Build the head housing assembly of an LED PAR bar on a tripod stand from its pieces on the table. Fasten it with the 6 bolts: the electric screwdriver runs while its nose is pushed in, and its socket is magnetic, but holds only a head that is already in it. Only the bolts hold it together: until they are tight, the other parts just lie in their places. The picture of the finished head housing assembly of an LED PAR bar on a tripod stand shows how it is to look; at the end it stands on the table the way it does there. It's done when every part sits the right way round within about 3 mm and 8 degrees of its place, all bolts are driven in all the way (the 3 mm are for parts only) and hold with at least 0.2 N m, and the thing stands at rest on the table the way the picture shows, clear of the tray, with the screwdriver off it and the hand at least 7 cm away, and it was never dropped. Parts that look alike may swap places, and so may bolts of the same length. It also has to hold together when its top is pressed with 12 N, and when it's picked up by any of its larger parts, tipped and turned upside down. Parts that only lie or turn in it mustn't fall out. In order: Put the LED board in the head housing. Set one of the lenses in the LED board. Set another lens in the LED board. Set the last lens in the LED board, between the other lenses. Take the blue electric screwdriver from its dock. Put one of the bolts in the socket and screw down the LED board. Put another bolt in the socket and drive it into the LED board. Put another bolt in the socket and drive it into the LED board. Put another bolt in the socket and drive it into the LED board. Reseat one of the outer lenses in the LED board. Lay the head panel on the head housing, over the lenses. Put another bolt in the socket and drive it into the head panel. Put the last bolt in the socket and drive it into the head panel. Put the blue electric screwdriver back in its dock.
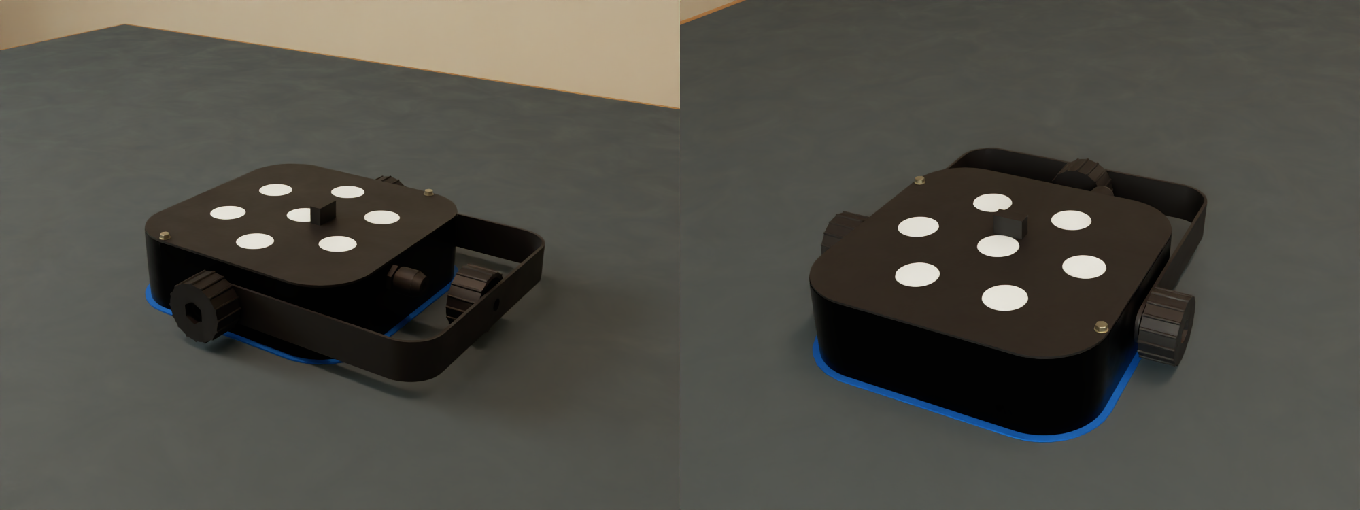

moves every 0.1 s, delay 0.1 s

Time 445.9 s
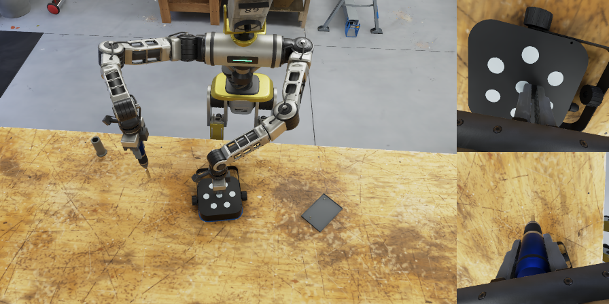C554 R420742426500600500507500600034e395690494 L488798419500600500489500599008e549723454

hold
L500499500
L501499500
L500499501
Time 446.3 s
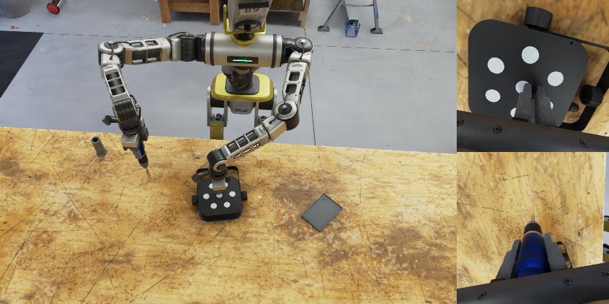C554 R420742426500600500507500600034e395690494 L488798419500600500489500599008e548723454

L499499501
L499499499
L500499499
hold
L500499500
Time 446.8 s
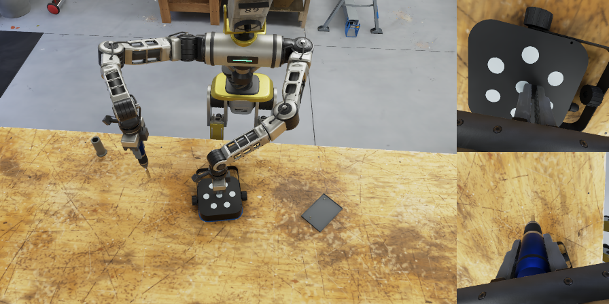C554 R420742426500600500507500600034e395690494 L488798419500600500489500599008e548723454

L500500500
L500501500
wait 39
L500502500500500500523
hold
hold
hold
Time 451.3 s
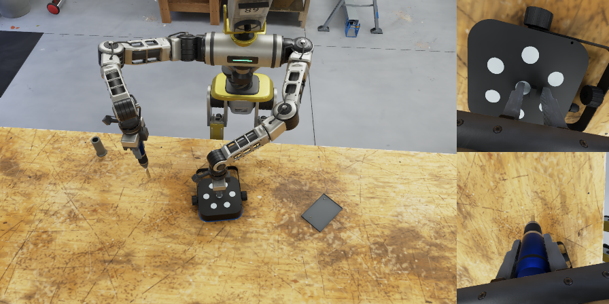C554 R420742426500600500507500600034e395690494 L488799419500600500489500599031e548723454

hold
L500495500
L500488501
L508481500500498499500
L519478500501496498482
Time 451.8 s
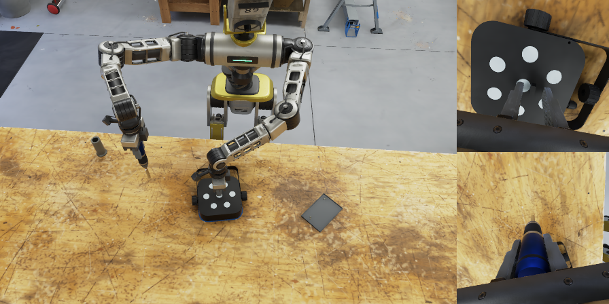C554 R420742426500600500507500600034e395690494 L489794420501600500488500599031e550720453

L532480499501495497500
L542485500502495497500
L548490501502495497500
L550493501502495497500
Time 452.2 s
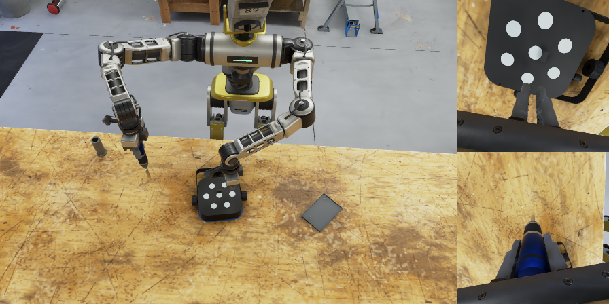C554 R420742426500600500507500600034e395690494 L503788420504600501482499598013e561716451

L551495501502495496500
L551496500501495496500
L550497500501496496500
L550499500502495496500
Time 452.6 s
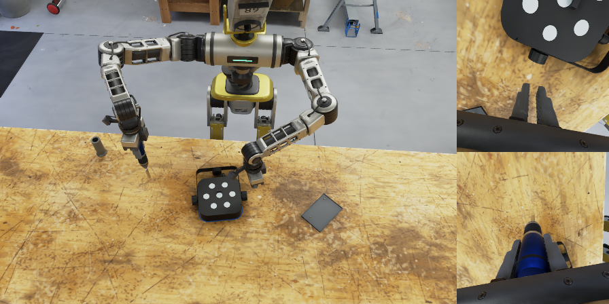C554 R420742426500600500507500600034e395690494 L525786420509600503474499597013e579712451

L550500499502495496500
L551501500501495497500
L552502500501495497500
L552503500502495496500e528495513
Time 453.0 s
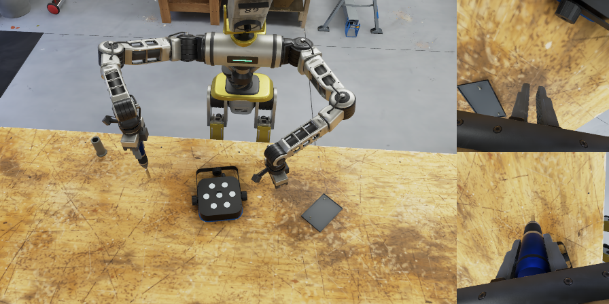C554 R420742426500600500507500600034e395690494 L550786420514599507466499594013e598711457

Re500500500 L550505500502495496500
L549507500501495496500e524499513
L550509500501495496500
L549508498501495497500
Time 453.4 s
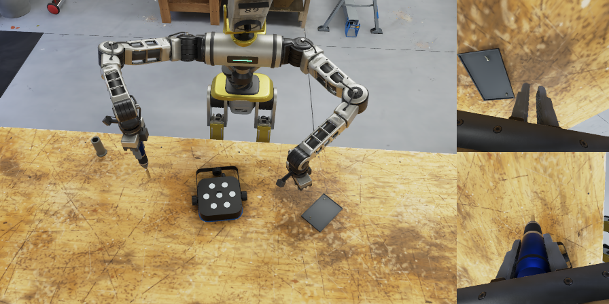C554 R420742426500600500507500600034e394690494 L571788420519598510459499591013e609710463

L549514500501495497500
L547517499501495496500
L542520500502495496500
L536523500501495496500
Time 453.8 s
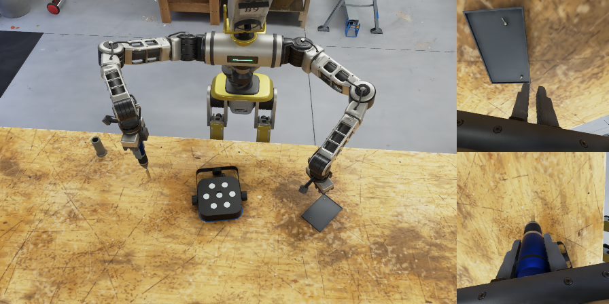C554 R420742426500600500507500600034e394690494 L589794420522597513453499588013e614712467

L525524500501496497500
L514523500501496497500
L505519500500497498500
L501514500
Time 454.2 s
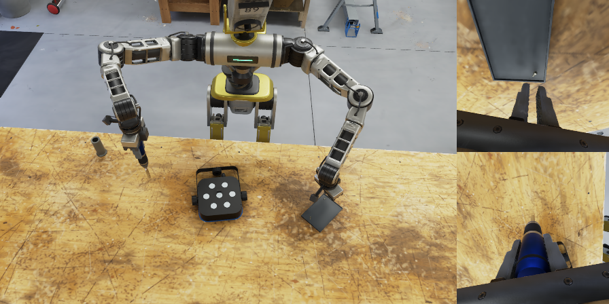C554 R420742426500600500507500600034e394690494 L599805420525595517447499585013e613718467

L501507500500499499500
hold
hold
hold
hold
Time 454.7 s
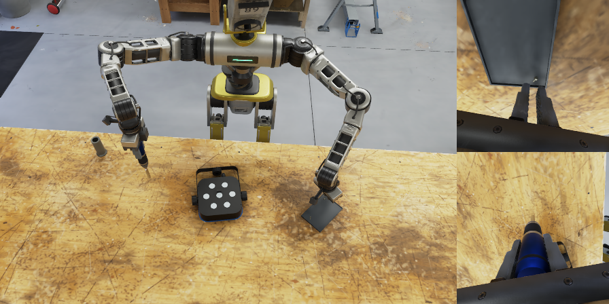C554 R420742426500600500507500600034e394690494 L599807420526595517446500584013e613719467

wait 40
L500501500
L499503500
L499504499
L500505499
